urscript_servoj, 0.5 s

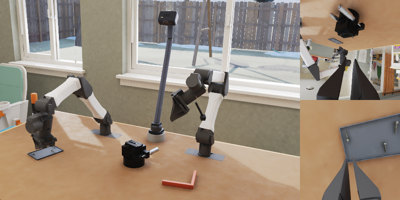R joints -5 40 69 73 105 -76, 479 -418 61, -3 -25 -97, -95 31 -5, 12. L joints 6 -35 112 67 48 -43, 248 187 235, 36 -71 -61, 90 45 0, 17. Camera 1555 667 728, -87 -40 -28, -42 91 2
servoj([-0.0788, 0.6924, 1.1968, 1.2655, 1.8285, -1.3315]) # right
rq_move(214) # right
servoj([0.1132, -0.6027, 1.9589, 1.1646, 0.8422, -0.7549]) # left
rq_move(198) # left

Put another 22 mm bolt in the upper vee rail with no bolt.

servoj([-0.1297, 0.7424, 1.2212, 1.2381, 1.9237, -1.3691]) # right
